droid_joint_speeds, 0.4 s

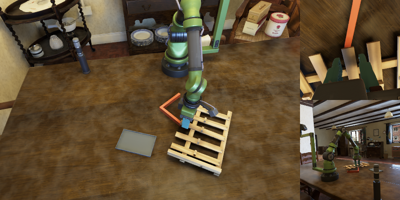R joints 8 30 3 108 -19 50 109, 400 -46 802, -2 -4 -100, -84 55 0, 34. Camera 884 -242 1508, -66 6 -74, 14 99 -4

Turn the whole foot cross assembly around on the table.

[0.03, 0.06, 0.03, 0.01, -0.02, -0.08, 0.06, 0.64]
